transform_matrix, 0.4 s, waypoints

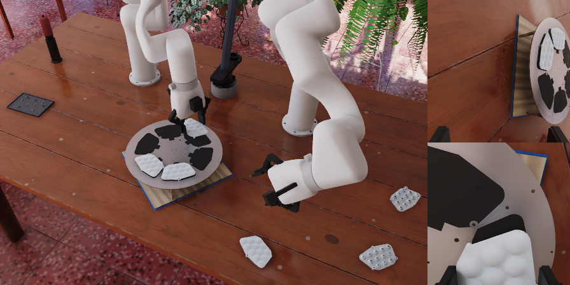R 334 44 117, 0 10 -99, -90 44 4, 66. L 503 358 149, 0 -73 -68, -33 -64 69, 78. Camera 1195 552 1015, -64 -32 -70, -44 90 0
right matrix: -0.440 -0.898 0.001 0.334 -0.893 0.438 0.102 0.044 -0.093 0.044 -0.995 0.117; gripper: 0.066
left matrix: 0.943 -0.332 0.001 0.503 -0.225 -0.642 -0.733 0.358 0.243 0.691 -0.681 0.149; gripper: 0.078

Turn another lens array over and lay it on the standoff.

right matrix: -0.378 -0.926 0.002 0.327 -0.926 0.378 0.006 0.048 -0.006 0.000 -1.000 0.086; gripper: 0.062
left matrix: 0.900 -0.435 -0.002 0.500 -0.366 -0.753 -0.546 0.449 0.236 0.493 -0.838 0.126
